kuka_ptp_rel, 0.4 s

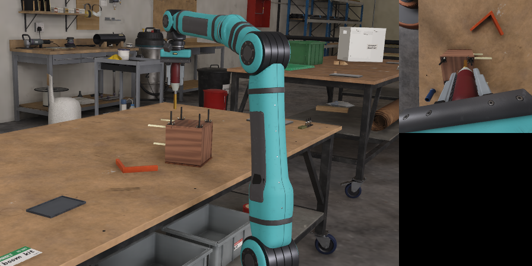R joints 28 3 83 -1 94 35, 611 -296 323, 0 -1 -100, 89 46 -1, 35. Base. Camera -501 1337 555, 51 -83 -21, -85 -53 3

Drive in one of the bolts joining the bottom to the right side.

PTP_REL {A1 -0.05, A2 0.57, A3 1.43, A4 0.00, A5 -2.03, A6 0.07}
GRIP(0.0)
